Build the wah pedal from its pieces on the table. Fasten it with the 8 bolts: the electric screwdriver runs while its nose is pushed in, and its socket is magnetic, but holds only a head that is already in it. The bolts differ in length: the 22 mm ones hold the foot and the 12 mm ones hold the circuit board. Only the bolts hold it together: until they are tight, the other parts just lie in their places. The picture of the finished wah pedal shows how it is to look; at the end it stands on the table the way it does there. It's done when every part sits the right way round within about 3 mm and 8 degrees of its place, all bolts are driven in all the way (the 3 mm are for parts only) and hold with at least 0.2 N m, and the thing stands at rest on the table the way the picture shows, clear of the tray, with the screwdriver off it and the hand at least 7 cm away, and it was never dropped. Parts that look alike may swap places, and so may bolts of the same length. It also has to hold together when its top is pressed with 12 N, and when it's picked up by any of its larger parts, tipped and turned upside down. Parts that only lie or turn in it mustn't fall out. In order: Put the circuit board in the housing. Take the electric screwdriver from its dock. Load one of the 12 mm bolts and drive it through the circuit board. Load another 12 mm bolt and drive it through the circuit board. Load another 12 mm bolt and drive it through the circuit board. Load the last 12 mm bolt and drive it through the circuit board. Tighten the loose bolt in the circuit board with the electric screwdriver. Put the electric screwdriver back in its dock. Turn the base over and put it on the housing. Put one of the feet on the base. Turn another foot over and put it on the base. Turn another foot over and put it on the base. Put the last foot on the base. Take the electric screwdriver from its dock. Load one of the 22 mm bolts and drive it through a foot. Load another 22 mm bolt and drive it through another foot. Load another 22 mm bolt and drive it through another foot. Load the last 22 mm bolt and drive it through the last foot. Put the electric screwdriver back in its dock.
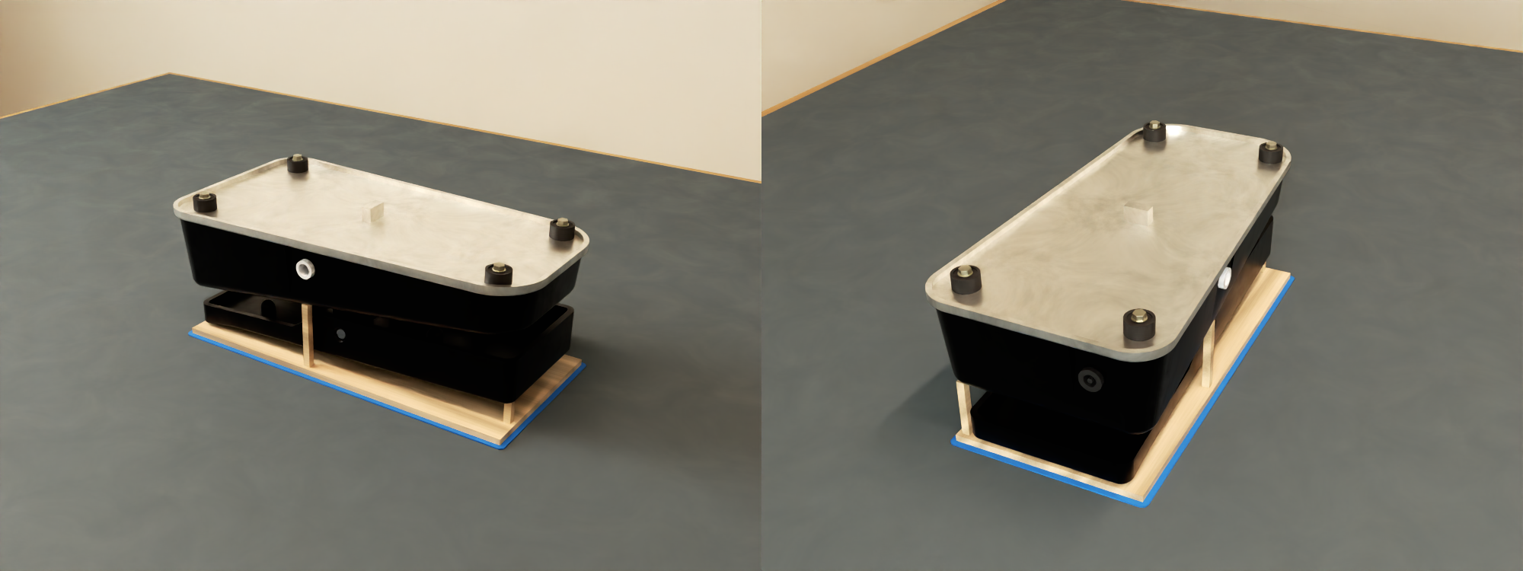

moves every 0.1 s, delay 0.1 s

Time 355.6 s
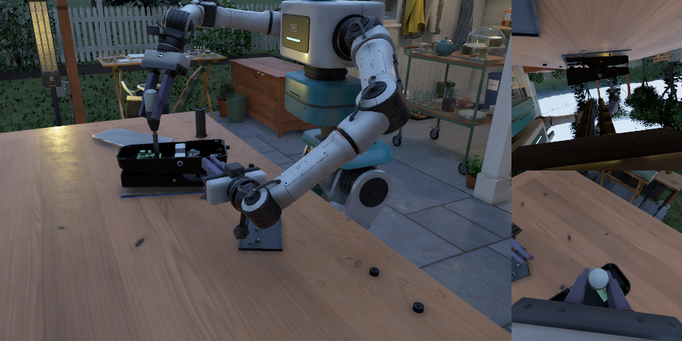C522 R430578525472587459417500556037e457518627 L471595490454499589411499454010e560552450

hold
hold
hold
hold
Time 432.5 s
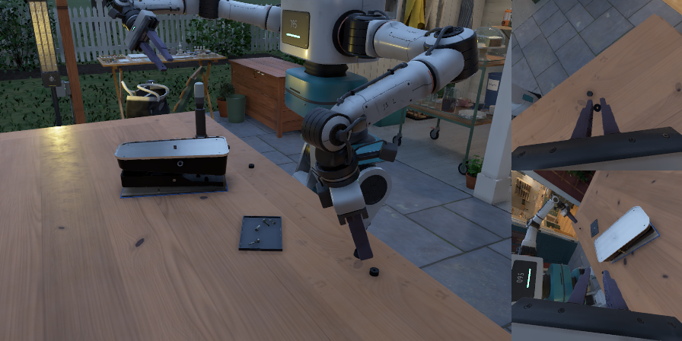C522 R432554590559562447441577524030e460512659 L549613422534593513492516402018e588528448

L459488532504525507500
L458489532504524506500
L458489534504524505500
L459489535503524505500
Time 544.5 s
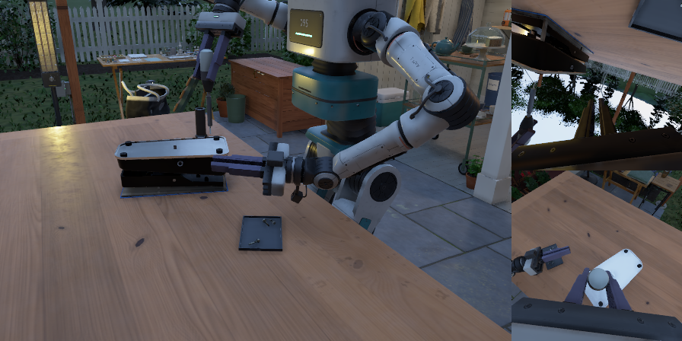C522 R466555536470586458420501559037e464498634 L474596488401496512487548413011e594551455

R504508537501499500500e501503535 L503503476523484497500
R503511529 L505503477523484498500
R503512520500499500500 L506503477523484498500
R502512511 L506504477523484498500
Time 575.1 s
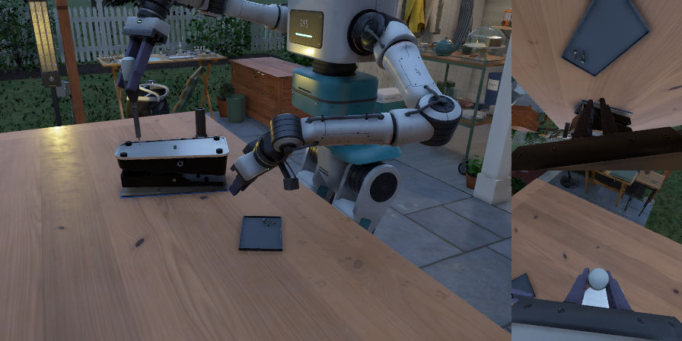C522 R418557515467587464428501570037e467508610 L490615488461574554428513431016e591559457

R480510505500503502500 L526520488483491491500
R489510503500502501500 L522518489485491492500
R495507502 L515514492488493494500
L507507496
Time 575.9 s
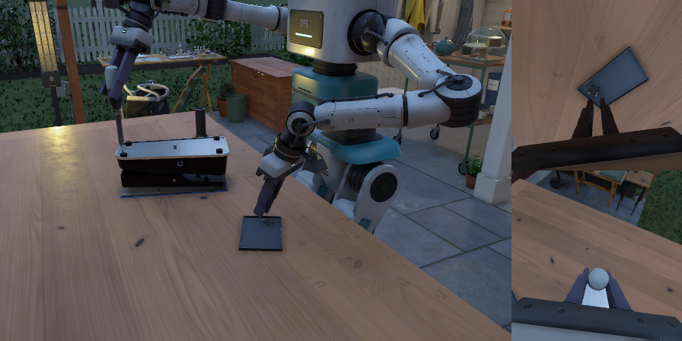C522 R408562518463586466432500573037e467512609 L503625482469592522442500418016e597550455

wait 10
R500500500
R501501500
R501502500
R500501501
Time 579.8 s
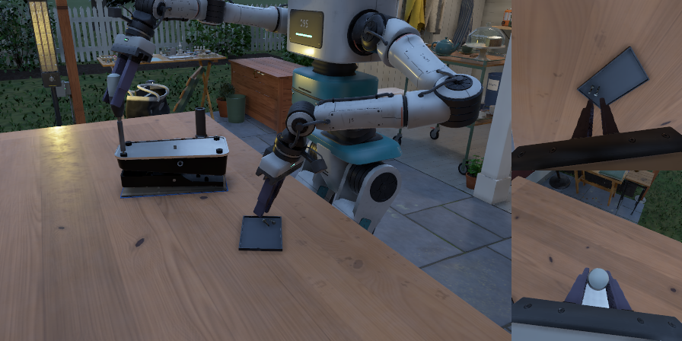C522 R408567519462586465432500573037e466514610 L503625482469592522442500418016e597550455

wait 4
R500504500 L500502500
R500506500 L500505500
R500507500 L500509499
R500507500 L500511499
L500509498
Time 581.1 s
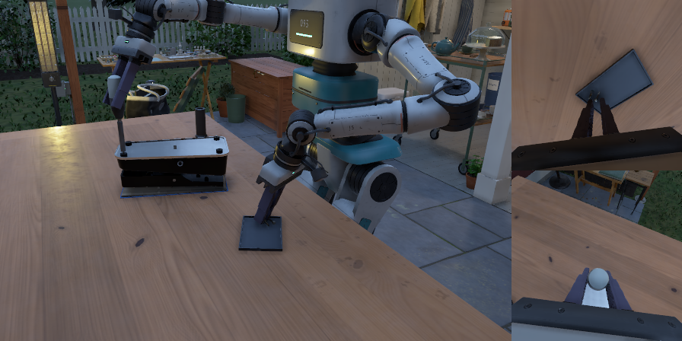C522 R408568519462586465432500573037e466515610 L503630481469592522442500418016e597552455

hold
R500506499
hold
hold
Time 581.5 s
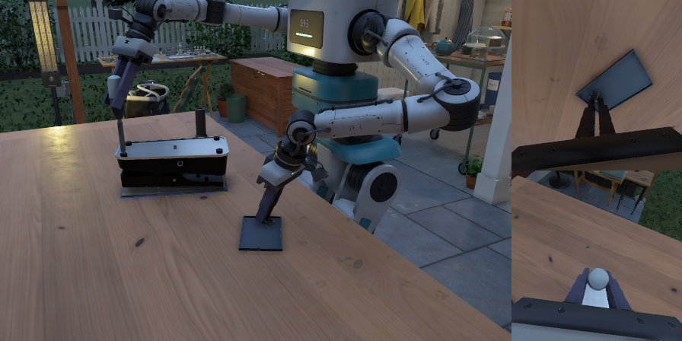C522 R408569519462586466432500573037e466515610 L503630481469592522442500418008e597552455

hold
hold
R500505500
hold
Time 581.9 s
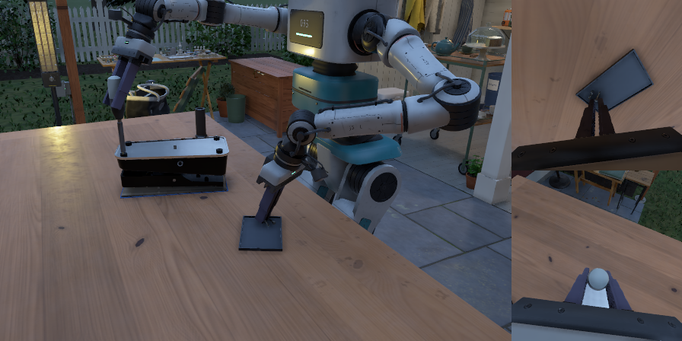C522 R408569518462586466432500573037e466515610 L503630481469592522442500418008e597552455

hold
R500505500
hold
hold
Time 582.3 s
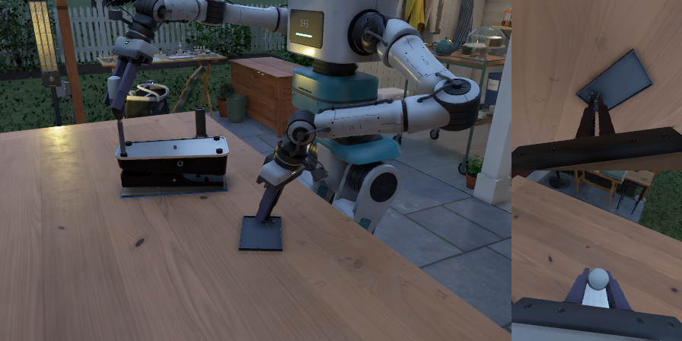C522 R408569519462586465432500573037e466515610 L503630481469592522442500418008e597552455

R499505500 L499498499
L499496499
L496493500
R500505500 L493493501
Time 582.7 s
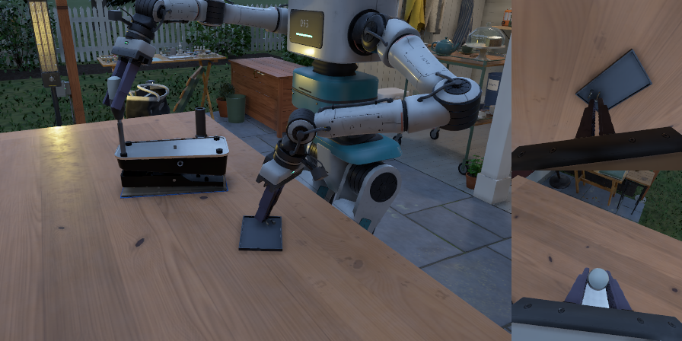C522 R408569519463586465432500573037e466515610 L503628481469592522442500418008e597552455

L492498502
R499505499 L491504501
R499505499 L494507500
L497507499500500500515
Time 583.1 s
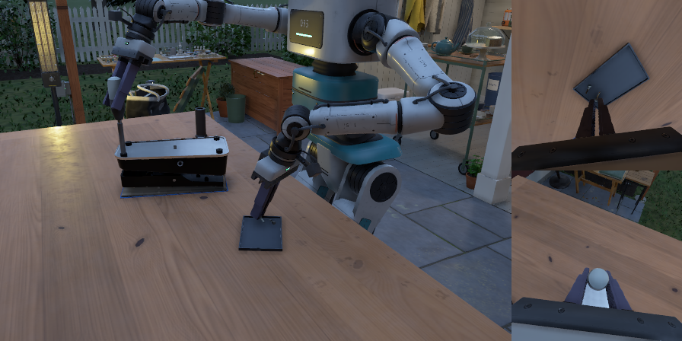C522 R408569519463586465432500573037e466515610 L500628482469592522442500419008e594555456

L499505500500500500505
R500505500 L500502500
hold
hold
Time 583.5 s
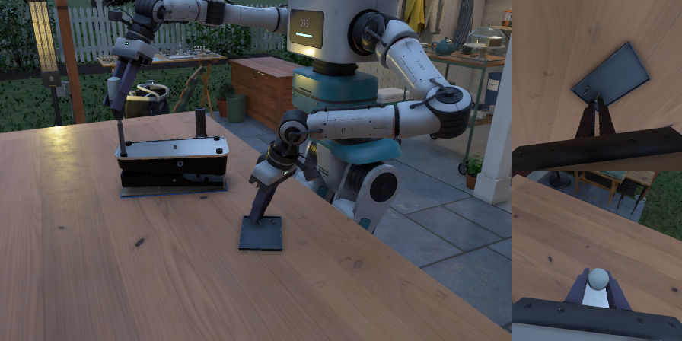C522 R408569518463586466432500573037e466515610 L499630482469592522442500419018e594556456

hold
R499505500
hold
hold
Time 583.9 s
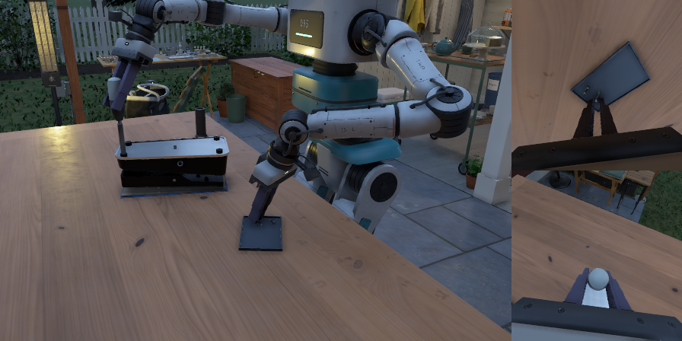C522 R408570519463586465432500573037e466515610 L499630482469592522442500419013e594556456

hold
hold
L500498499
R499505500500502500500 L499496499
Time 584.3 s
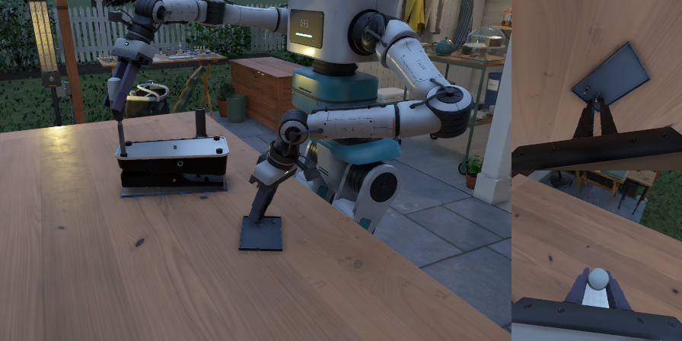C522 R408570518463586465431500572037e465515610 L499630482469592522442500419013e594556456

L499493500
L499491501500500500531
L500490501
L500492500
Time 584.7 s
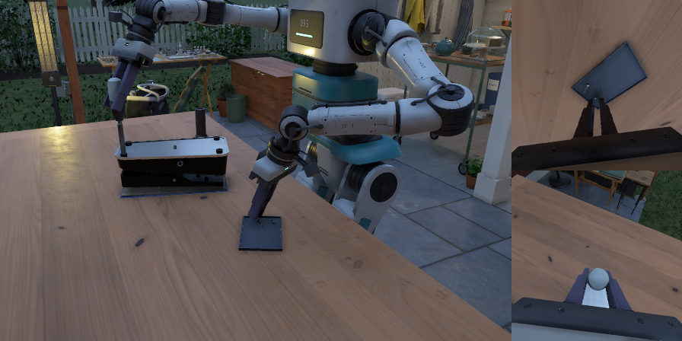C522 R408570519462586466432500574037e466515610 L499627482469592522442500419013e594555456

R500505500 L499496500
L499499500
hold
hold
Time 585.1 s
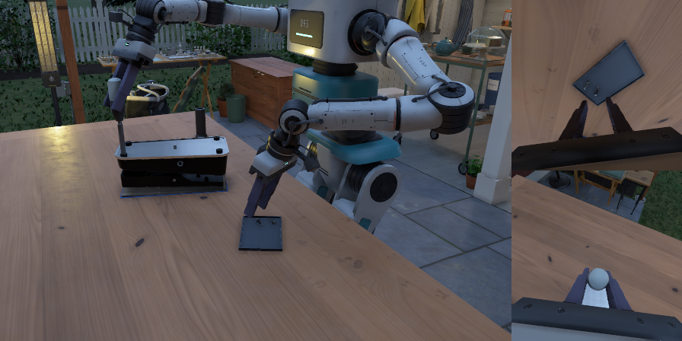C522 R408570519462586465432500574037e465515610 L499624482469592522442500418044e594554455

hold
R500506500
hold
hold
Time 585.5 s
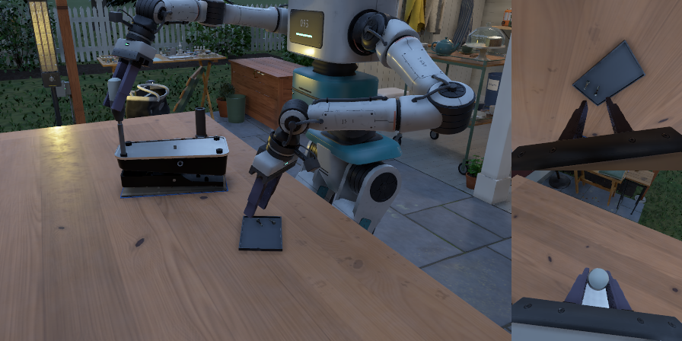C522 R408570519462586465432500574037e465515610 L499624482469592522442500419044e594554455

hold
hold
hold
hold
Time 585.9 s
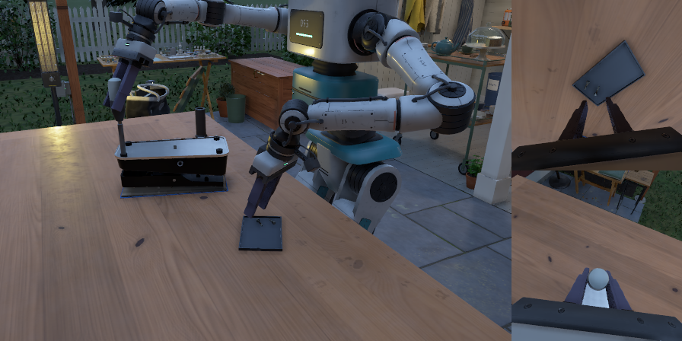C522 R408570519462586465432500574037e465515610 L499624482469592522442500419044e594554455

hold
hold
hold
hold
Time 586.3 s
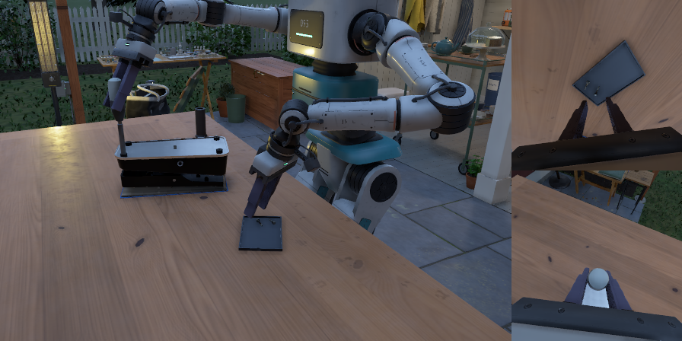C522 R408570519462586465432500574037e465515610 L499624482469592522442500419044e594554455

hold
hold
hold
hold
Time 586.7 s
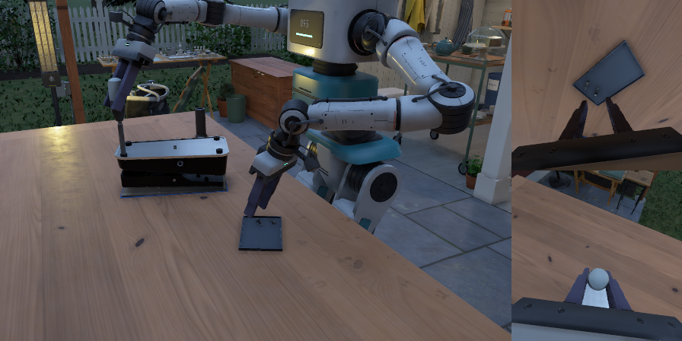C522 R408570519462586465432500574037e465515610 L499624482469592522442500419044e594554455

hold
hold
hold
hold
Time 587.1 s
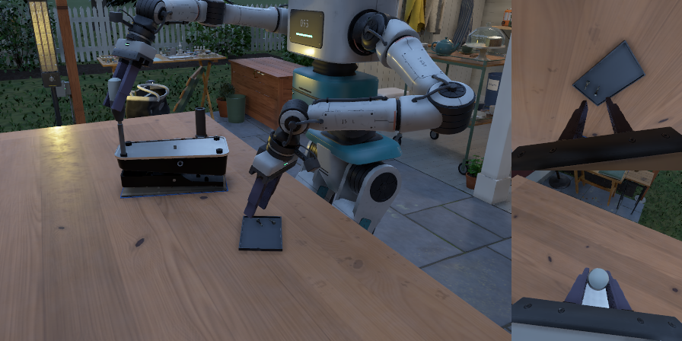C522 R408570519462586465432500574037e465515610 L499624482469592522442500419044e594554455

hold
hold
hold
hold
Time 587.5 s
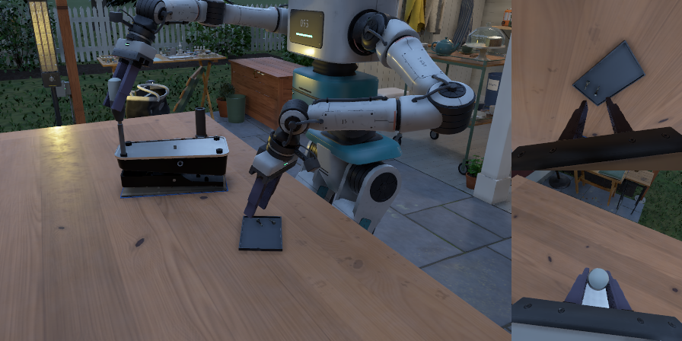C522 R408570519462586465432500574037e465515610 L499624482469592522442500419044e594554455

hold
hold
R500505500
R499501500
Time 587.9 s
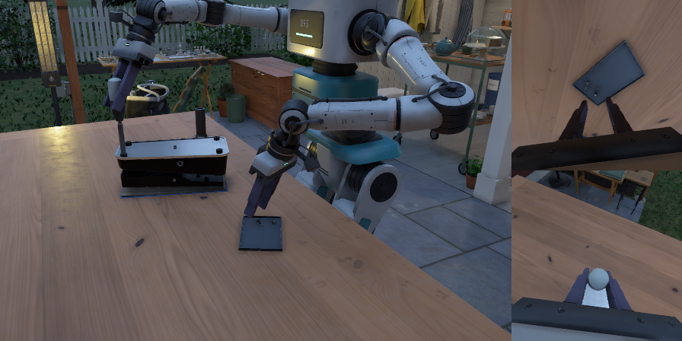C522 R408570519462586465432500574037e465515610 L499624482469592522442500419044e594554455

R499497500 L500500500500500500473
R499497500 L501500500499502499500
R500497500 L501499499497505498500
R500495500 L502499498495508497500
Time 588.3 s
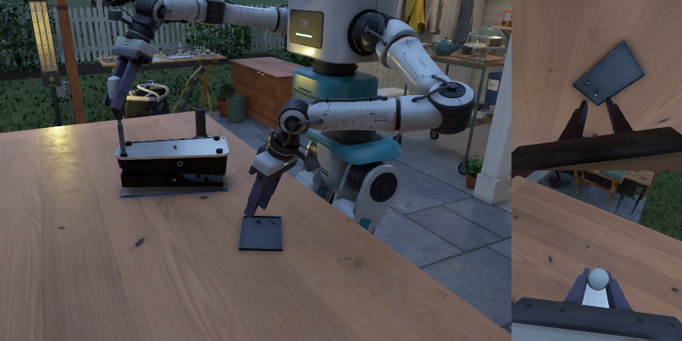C522 R408569519463586466432500574037e466515610 L500624482470593522440499420044e593554455

R500491500 L503498498493512495500
R500487500 L504499496491516493500
R500485500 L504500495489519492500
R500489500 L504502494489520491500
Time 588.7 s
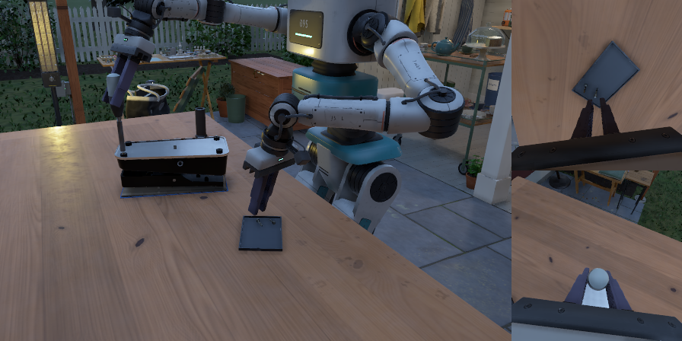C522 R408566519463586466432500574037e466514610 L501624480479596517428496431017e588556456

R500489500 L504503493489520491500
R501492500 L504505493490518492500
R501496500 L503506494492515493500
L502505496495508495500
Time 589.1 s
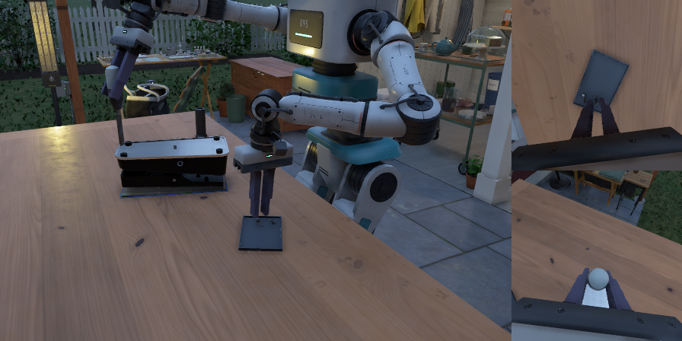C522 R408562519463586466432500574037e466512609 L503625477496600503409498458017e577561457

L500502499498503498500
L500500500
hold
hold
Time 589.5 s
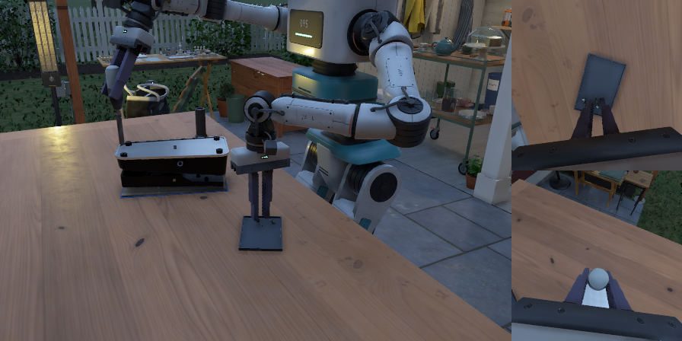C522 R408562519463586466432500574037e466512609 L503626477500600500407500463017e575561457

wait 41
L501502500
L501505500
L500508500
L500511501
